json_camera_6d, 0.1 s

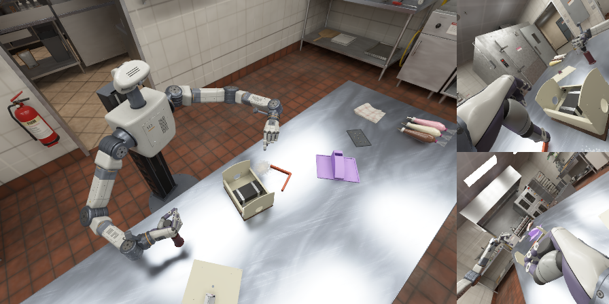R -223 258 958, 36 -73 58, 93 19 -33, 0, tips 17 33 121, 22 41 122, 5 35 118, -10 39 75, -21 37 73. L 194 -30 1141, -9 96 25, 25 -22 94, 66, tips 16 8 124, 15 -102 125, 6 -44 74, -10 -40 66, -21 -39 59. Base. Camera 1075, -7 -66 -75
{"right": {"position": [-0.223, 0.258, 0.958], "rotation": [-0.130, -0.653, -0.746, 0.926, 0.190, -0.327], "gripper": 0.000, "thumb": [0.017, 0.033, 0.121], "index": [0.022, 0.041, 0.122], "middle": [0.005, 0.035, 0.118], "ring": [-0.010, 0.039, 0.075], "little": [-0.021, 0.037, 0.073]}, "left": {"position": [0.194, -0.030, 1.141], "rotation": [-0.964, -0.148, 0.220, 0.249, -0.224, 0.942], "gripper": 0.066, "thumb": [0.016, 0.008, 0.124], "index": [0.015, -0.102, 0.125], "middle": [0.006, -0.044, 0.074], "ring": [-0.010, -0.040, 0.066], "little": [-0.021, -0.039, 0.059]}, "base": [0.000, 0.000, 0.000]}

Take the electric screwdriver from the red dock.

{"right": {"position": [-0.225, 0.240, 0.935], "rotation": [-0.129, -0.656, -0.743, 0.925, 0.190, -0.328], "gripper": 0.000, "thumb": [0.021, 0.052, 0.114], "index": [0.017, 0.029, 0.115], "middle": [0.005, 0.033, 0.117], "ring": [-0.010, 0.041, 0.066], "little": [-0.020, 0.039, 0.060]}, "left": {"position": [0.193, -0.030, 1.141], "rotation": [-0.964, -0.148, 0.220, 0.249, -0.224, 0.942], "gripper": 0.066, "thumb": [0.016, 0.009, 0.124], "index": [0.015, -0.102, 0.125], "middle": [0.006, -0.044, 0.074], "ring": [-0.010, -0.041, 0.065], "little": [-0.021, -0.039, 0.060]}, "base": [0.000, 0.000, 0.000]}
